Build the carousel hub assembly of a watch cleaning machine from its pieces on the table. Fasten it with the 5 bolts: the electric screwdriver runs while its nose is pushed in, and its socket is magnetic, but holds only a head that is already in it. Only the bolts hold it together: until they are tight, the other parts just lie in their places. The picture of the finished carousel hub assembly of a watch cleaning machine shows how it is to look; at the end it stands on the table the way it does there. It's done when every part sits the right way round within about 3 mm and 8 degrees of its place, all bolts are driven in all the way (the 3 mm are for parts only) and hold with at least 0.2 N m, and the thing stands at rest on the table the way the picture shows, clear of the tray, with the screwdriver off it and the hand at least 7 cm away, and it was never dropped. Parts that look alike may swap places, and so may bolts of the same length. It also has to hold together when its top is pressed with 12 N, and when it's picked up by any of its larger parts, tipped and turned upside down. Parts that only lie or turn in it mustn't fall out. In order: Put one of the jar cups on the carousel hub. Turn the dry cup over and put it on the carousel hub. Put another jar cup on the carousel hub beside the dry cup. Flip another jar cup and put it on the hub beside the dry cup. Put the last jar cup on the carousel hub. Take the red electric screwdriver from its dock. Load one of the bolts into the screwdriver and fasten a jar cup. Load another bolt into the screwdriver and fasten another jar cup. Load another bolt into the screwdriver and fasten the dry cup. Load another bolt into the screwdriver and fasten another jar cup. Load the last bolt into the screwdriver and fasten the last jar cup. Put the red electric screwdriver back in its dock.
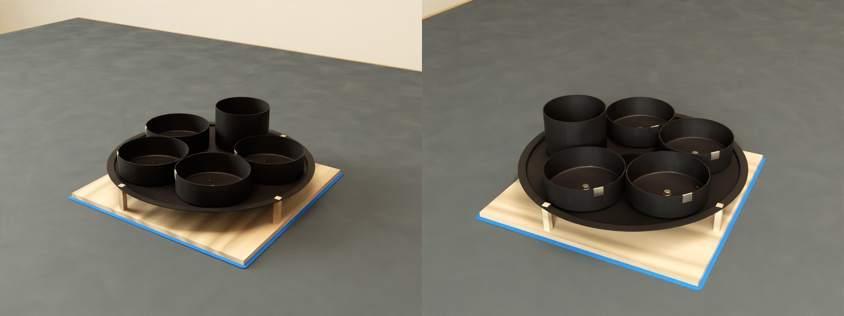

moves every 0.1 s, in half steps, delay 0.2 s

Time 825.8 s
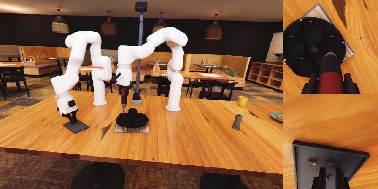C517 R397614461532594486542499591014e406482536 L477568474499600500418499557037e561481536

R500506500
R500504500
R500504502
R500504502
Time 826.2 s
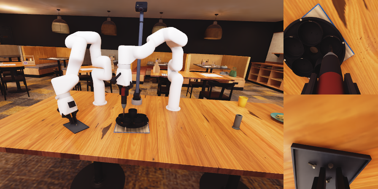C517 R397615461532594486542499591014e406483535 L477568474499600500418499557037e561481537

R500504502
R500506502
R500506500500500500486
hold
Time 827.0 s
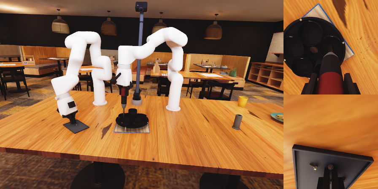C517 R397615460531594485542500591002e406483534 L477568474499600500418499557037e561481536

hold
hold
hold
hold
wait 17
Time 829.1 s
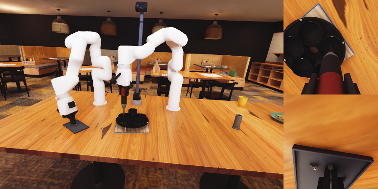C517 R397615460531594485542500591002e406483534 L477568474499600500418499557037e561481536

hold
hold
hold
hold
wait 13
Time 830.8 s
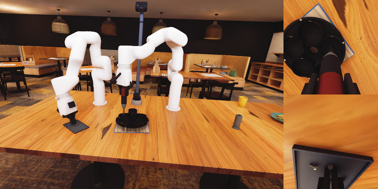C517 R397615460531594485542500591002e406483534 L477568474499600500418499557037e561481536

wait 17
R502502504 L502508502
R503494506 L502500502
R502482504 L502486502
R502460498500504500500 L502466500
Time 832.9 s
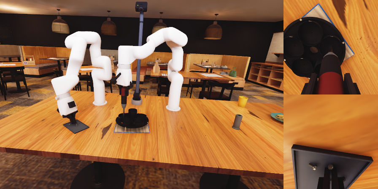C517 R397615461532594486542500591002e406483535 L477568474499600500418499557037e561481536

R506448499506510495500 L502442498
R511444505513522491500 L495414494
R519446510521536484500 L488408497
R529456511530554477500 L469412495
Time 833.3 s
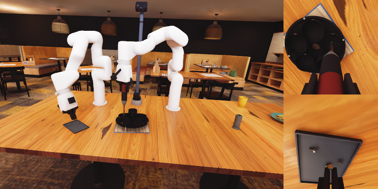C517 R398607461533594486547496588002e408481541 L478560474500600500418500557037e562481537

R535468513540566474500 L451422491
R540476514547572471500 L431434489e421524494
R541478512550570473500 L418446486500500500500
R544482516556570474500 L416458488
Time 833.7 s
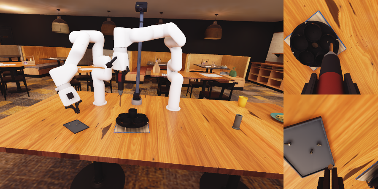C517 R405598464543590492576468557002e409480547 L470543473500600501418500557037e558482536

R544482516558568476500 L429474489
R546484518562568478500 L445490491500500500500
R544484516563564482500 L465500495
R546486518567562483500 L482506498
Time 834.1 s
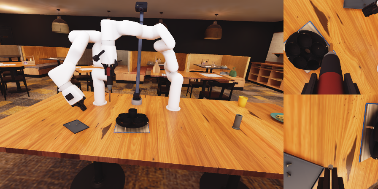C517 R414594467558582502582443494002e409480547 L454536471501600501418500557037e539491532

R546488518569562485500 L494508501
R546492518571558487500
R546494518571554489500
R548494517567546491500
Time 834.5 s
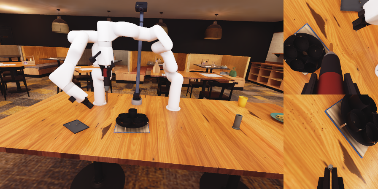C517 R424591471570571510557454432002e408480544 L450538470501600501418500557037e535494530

R550494515560540494500
R548492513544528496500
R544490514528516497500
R535488509514508499500
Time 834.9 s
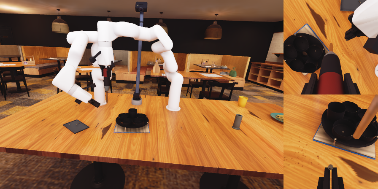C517 R435590474578560518528491404002e408481540 L450538470501600501418500557037e535494530

R525492506
hold
hold
hold
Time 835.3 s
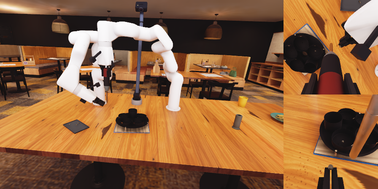C517 R441588476579558519523500403002e409481542 L450538470501600501418500557037e535494530

hold
hold
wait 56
L496498504500496500500
L493496511500490500500
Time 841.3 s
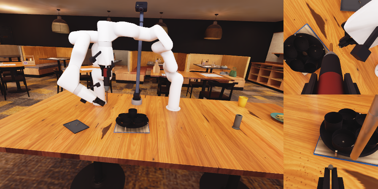C517 R441588476580558519523500403002e409481542 L450538470501600501418500557037e535494530

L488496519500482500500
L482496526500476500500
L482496526500476500500
L484498522500480500500
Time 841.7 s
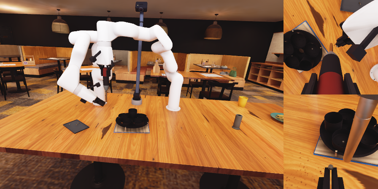C517 R441588476580558519523500403002e409481542 L448537473501600501412500548037e534494531

L491498513500488500500
L497500506
R500498500 L500500500
L500500500
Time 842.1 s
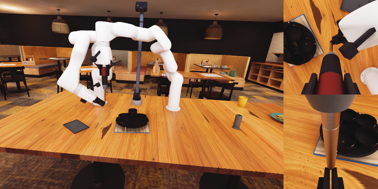C517 R441588476580558519523500403002e409481542 L446538477501600501407500537037e533495532

L500502502
L500500502
L500500500
L500500498500498500500
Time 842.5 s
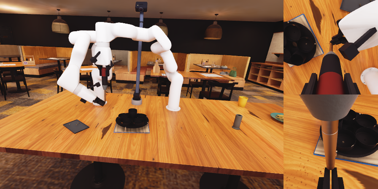C517 R441587476579558519523500403002e409480542 L446539477501600501407500537037e533494532

hold
L502498498
L504496500
L502496502
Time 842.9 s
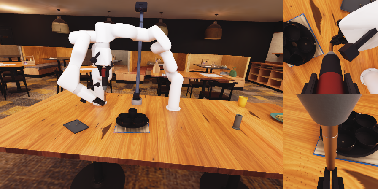C517 R441587476579558519523500403002e409480542 L446539477501600501407500536037e533494532

R500500500
L498498500
hold
L500498498
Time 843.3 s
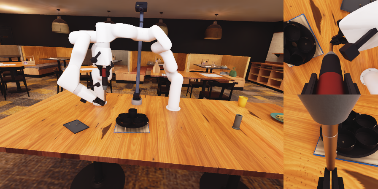C517 R441587476580558519523500403002e409480542 L446539477500600501407500536037e534494533

L500498500
L502498502
hold
hold
hold
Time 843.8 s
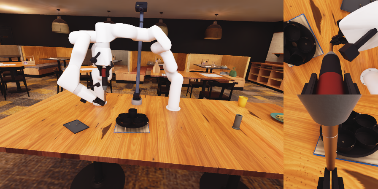C517 R441587476579558519523500403002e409480542 L446539477501600501407500536037e534494533

hold
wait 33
R500502500500500500514
R500502500500500500508
L500498500
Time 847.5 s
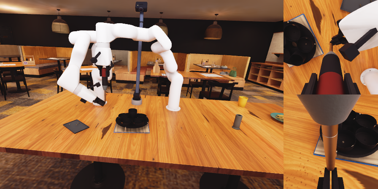C517 R441587476579558519523500403002e409480542 L446539477500600501407500536037e534494533

hold
R498500500
R490502499 L500494502
R481502492502502502500 L506494497
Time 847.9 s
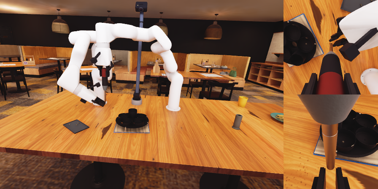C517 R441588476579558519523500403014e409481542 L446539477501600501407500536037e534494533

R474502480507504507500 L515496492
R474502462516506515500 L532504483
R480500444529512525500 L550512475
R493498426538520536500 L567518465
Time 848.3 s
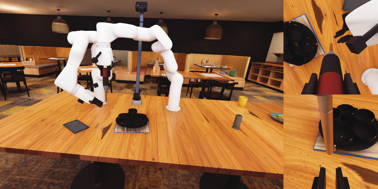C517 R438588474578559519522503402014e409481541 L447539477501600501407500536037e535493533

R505494409543526548500 L582526456
R508494399546532556500 L590530451
R506496395544536560500 L592532451
R482506415540538560500 L580534458
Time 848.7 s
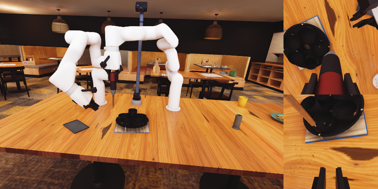C517 R436587456562574528499536407014e408484531 L463545468501600501407500536037e545487534

R450520445534542561500 L573544463
R424532485528544564500 L557546470
R416538524524546564500 L536542482
R421538550519546566500 L517534492
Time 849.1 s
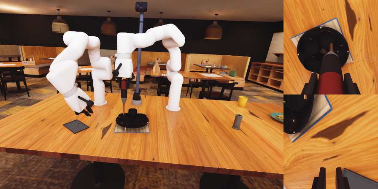C517 R429590441535586537453550427014e411492516 L481554459501600501407500536037e555483534

R420538566515546567500 L506524497
R428536565508542562500 L498510500
R439544558503534554500 L500502500
R456546545502524540500
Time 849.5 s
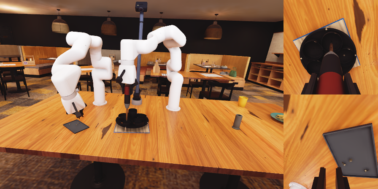C517 R414597450509590542417530453014e414491518 L484560457501600501407500536037e556483533

R473548531501516526500
R484544520499508514500
R497534510
R498522502
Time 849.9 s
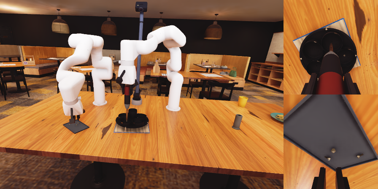C517 R403608460489589544404502473014e417490519 L484561457501600501407500536037e556483533

R500512502500500500500
hold
hold
hold
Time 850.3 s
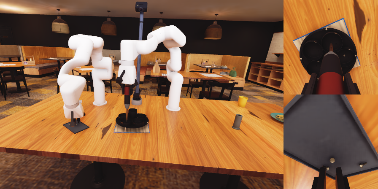C517 R403613460488589544404501473014e417491517 L484561457501600501407500536037e556483533

hold
hold
hold
hold
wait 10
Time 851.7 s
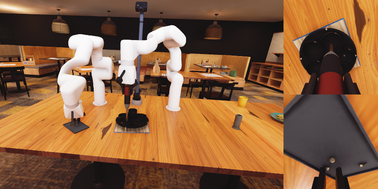C517 R403612460488589544404501473014e417491517 L484561457501600501407500536037e556483533

hold
hold
hold
hold
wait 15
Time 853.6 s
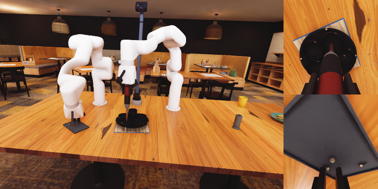C517 R403612460488589544404501473014e417491517 L484561457501600501407500536037e556483533

hold
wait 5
L498502500
L498506500
L498510498
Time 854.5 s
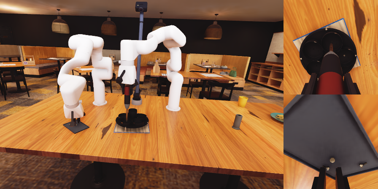C517 R403612460488589544404501473014e417491517 L484561457501600501407500536037e556483533

L498508496
L500506498
L500502500
L500502498
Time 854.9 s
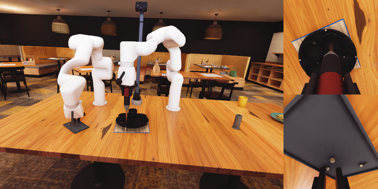C517 R403612460488589544404501473014e417491517 L483563457501600501407500536037e555483533

hold
L500500500
L500498500
L500500500
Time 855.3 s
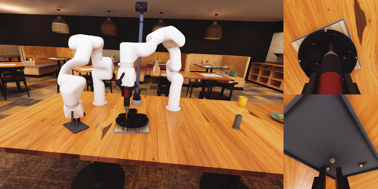C517 R403612460488589544404501473014e417491517 L483564457501600501407500536037e555483533

L500500500
L500502500
hold
L500500500
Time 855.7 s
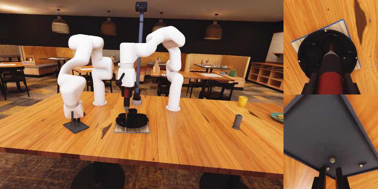C517 R403612460488589544404501473014e417491517 L483565457501600501407500536037e555483533

L500500502
L500500502
L500500500
L500500500
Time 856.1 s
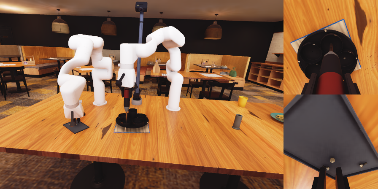C517 R403612460488589544404501473014e417491517 L483566457501600501407500536037e555483533

L500502500
hold
L500500500
hold
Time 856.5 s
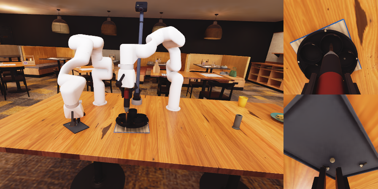C517 R403612460488589544404501473014e417491517 L483566457501600501407500536037e555483533

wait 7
L500500502
L500502502
hold
hold
hold
hold
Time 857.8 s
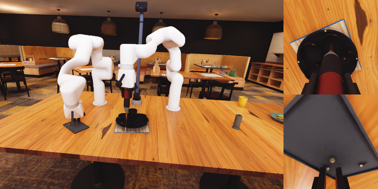C517 R403612460488589544404501473014e417491517 L483566457501600501407500536037e555483533

hold
hold
hold
hold
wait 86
